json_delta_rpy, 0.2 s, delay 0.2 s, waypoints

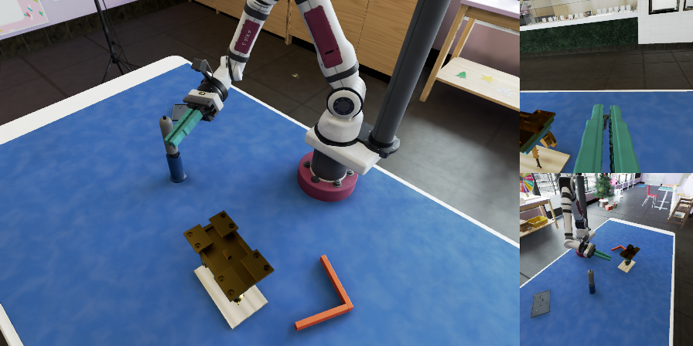R 350 -206 248, 95 22 -24, 17 -96 -22, 6. Camera 628 296 724, -51 -46 -73, -68 73 2

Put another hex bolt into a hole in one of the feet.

{"arm": {"position": {"x": 42.7, "y": 78.0, "z": -28.3}, "rotation": {"roll": -4.6, "pitch": -10.3, "yaw": 10.8}, "grip": 0.00}}
